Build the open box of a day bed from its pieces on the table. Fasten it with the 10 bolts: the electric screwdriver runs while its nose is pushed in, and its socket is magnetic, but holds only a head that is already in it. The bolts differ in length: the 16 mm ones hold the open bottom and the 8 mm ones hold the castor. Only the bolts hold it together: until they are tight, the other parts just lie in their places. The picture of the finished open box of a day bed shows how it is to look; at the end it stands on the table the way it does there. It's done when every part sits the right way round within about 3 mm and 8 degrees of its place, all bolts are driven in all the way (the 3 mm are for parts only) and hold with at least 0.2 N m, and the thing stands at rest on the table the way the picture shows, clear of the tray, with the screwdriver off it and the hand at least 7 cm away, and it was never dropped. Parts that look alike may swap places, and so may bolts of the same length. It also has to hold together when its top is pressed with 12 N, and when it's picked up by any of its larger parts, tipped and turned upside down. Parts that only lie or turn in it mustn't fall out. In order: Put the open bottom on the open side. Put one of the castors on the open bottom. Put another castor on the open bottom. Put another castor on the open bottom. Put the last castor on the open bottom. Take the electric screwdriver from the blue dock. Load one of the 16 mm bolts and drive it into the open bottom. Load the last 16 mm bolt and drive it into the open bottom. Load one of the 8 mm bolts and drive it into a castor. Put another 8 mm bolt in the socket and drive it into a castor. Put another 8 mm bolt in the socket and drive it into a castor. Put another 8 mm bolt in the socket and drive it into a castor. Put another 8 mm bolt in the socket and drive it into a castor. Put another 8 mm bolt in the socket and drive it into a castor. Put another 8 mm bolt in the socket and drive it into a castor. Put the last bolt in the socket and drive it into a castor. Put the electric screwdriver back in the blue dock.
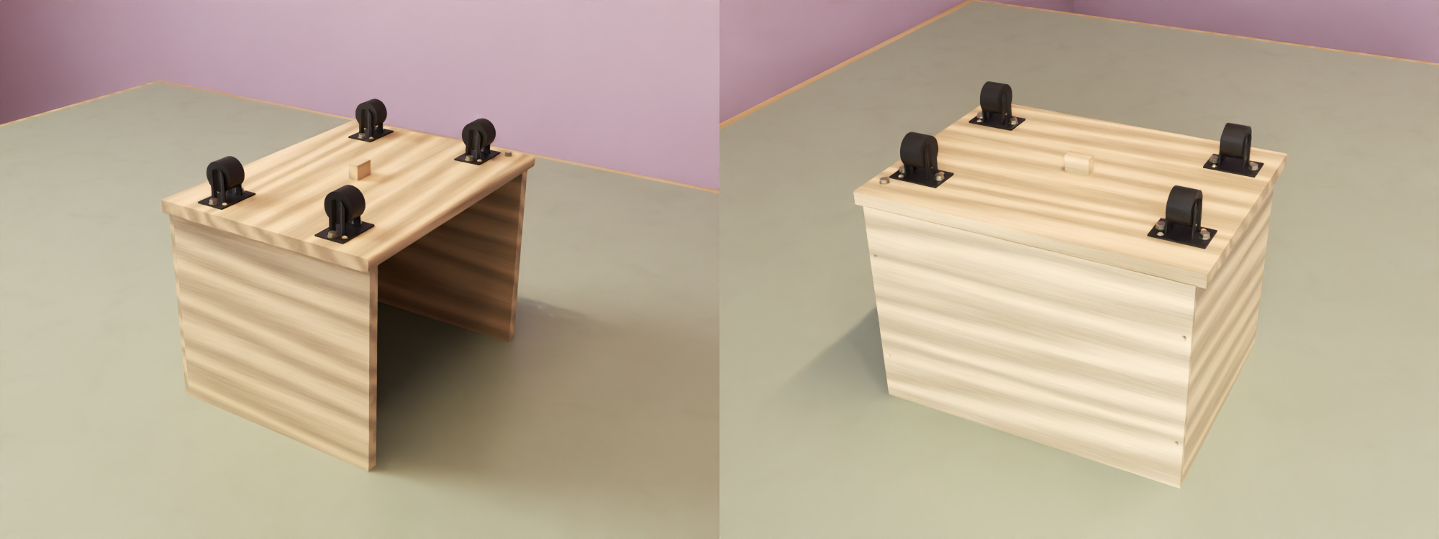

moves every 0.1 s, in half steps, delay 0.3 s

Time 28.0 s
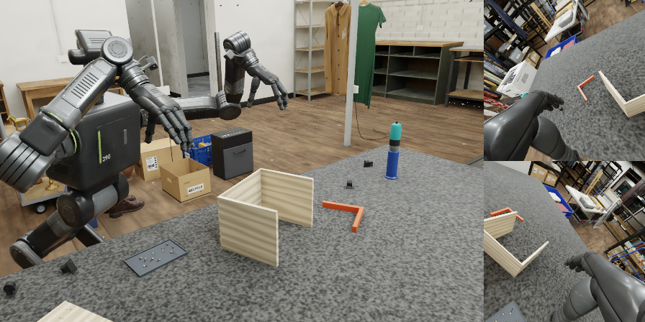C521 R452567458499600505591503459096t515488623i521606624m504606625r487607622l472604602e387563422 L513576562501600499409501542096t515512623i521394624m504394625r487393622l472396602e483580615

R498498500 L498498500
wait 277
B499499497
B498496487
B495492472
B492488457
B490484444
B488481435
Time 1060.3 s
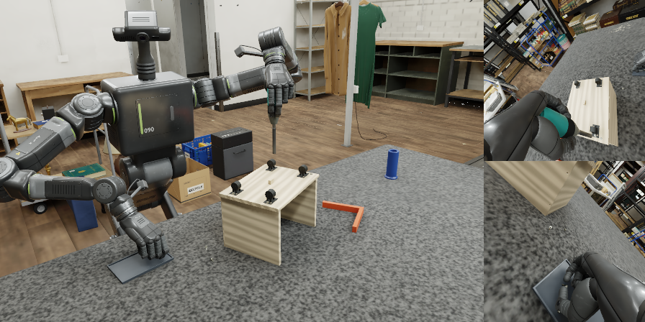C521 R431652463499600505588503453002t518535606i518560608m506543574r490540566l479539560e333597483 L523572523500600497492503600029t515480624i524437625m507436625r490457556l478458551e542549611

hold
R500500500
hold
Rt500502500i500497500
R498500502t500504500i501495500
hold
Ri501495500
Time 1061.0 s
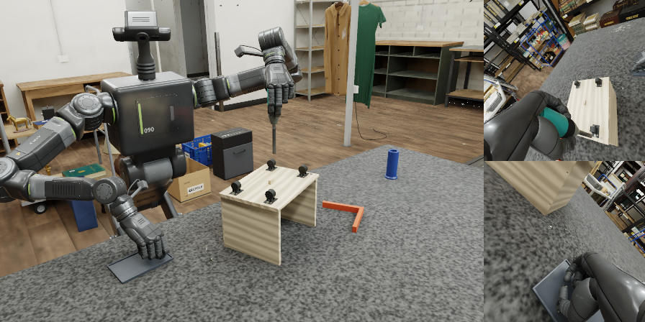C521 R431652463500600505588503453002t518535606i518560608m506543574r490540566l479539560e333597483 L523572523500600497492503600029t515480624i524437625m507436625r490457556l478458551e542549611

Rt500502500i500496500
Ri500496500
Rt500503500
Rt500500499i500499500
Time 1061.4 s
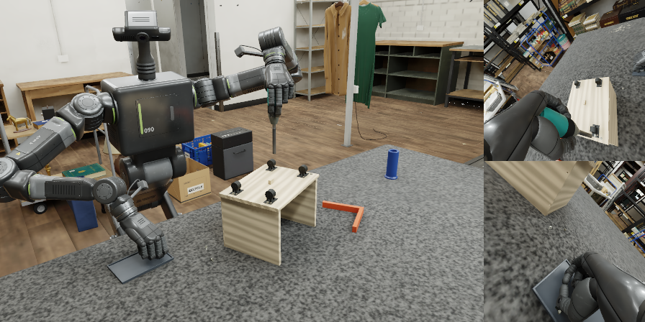C521 R431652463500600505588503453000t518538606i519554608m506543574r490540566l479539560e333597483 L523572523500600497492503600029t515480624i524437625m507436625r490457556l478458551e542549611

Rt500502498i500498498m500500498r500500498l500500498
Rm500500497r500500497
Ri500497499m500500497l500500497
Rm500500497r500500497
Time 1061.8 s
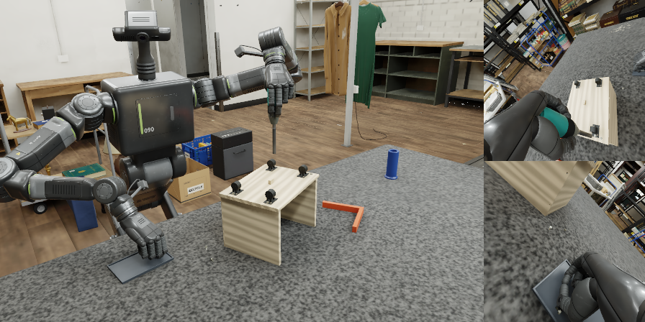C521 R431652463500600505588503453000t518539606i519552608m506543574r490540566l479539560e333597483 L523572523500600497492503600029t515480624i524437625m507436625r490457556l478458551e542549611

Rm500500497r500500497l500500498
Rm500500497l500500498
Rt500503499m500500497r500501498l500501498 Lt502475493
hold
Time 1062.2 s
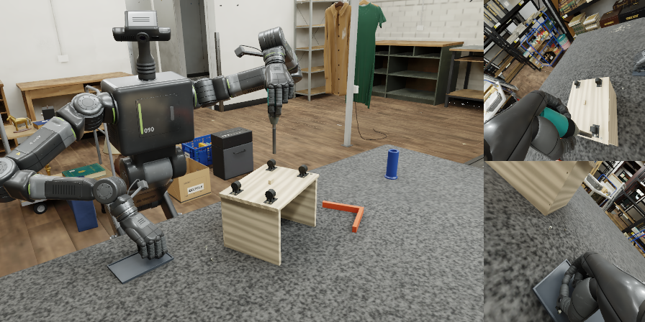C521 R431652463500600505588503453000t518539606i519552608m506544570r490540562l479539557e333597483 L523572523500600497492503600029t515480624i524437625m507436625r490457556l478458551e542549611

Rr500501499l500501499
Rr500501499
R498498500 Lt501475493
R498494500
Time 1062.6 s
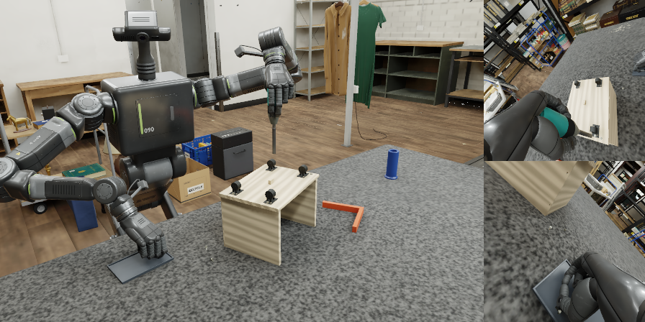C521 R431652463500600505588503453000t518539606i519552608m506544567r490541560l478541554e333597483 L523572523500600497492503600029t515479624i524436625m507436625r490457556l478458551e542549611

R498490500
R500482500
R500476500i501497498
R498480500
hold
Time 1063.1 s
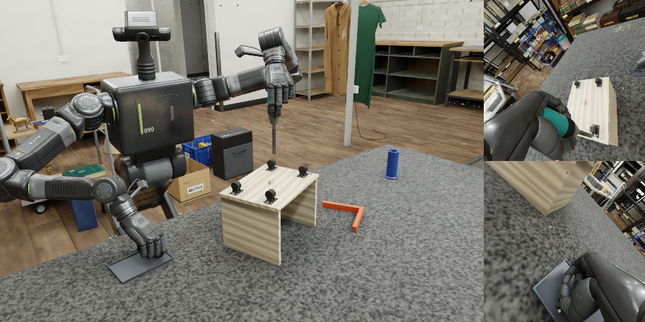C521 R431651463499600505588503453000t518539606i519552608m506544566r490542559l478541554e333597483 L523572523500600497492503600029t515479624i524436625m507436625r490457556l478458551e542549611

R498496502
hold
hold
hold
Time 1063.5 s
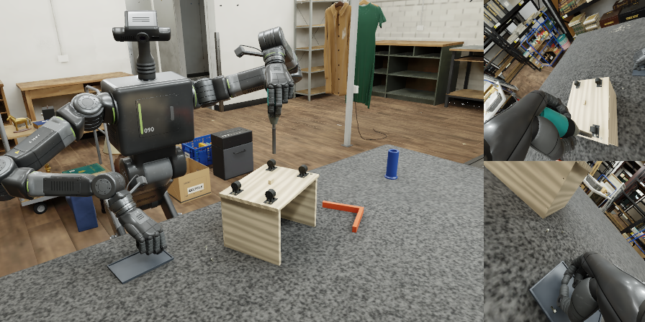C521 R431649463499600505588503453000t518539606i520552608m506544566r490542559l478541554e332596482 L523572523500600497492503600029t515479624i524436625m507436625r490457556l478458551e542549611

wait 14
Lt500475494
R500490502504502499500 L486490493500506500500
R500480502508506500500 L468482478500516500500
R506468499519516502500t501502500 L443476456500532498500t500475493
R510464500533530503500 L420472438500544498500
R516464498546540502500t501502499 L420476436502546498500
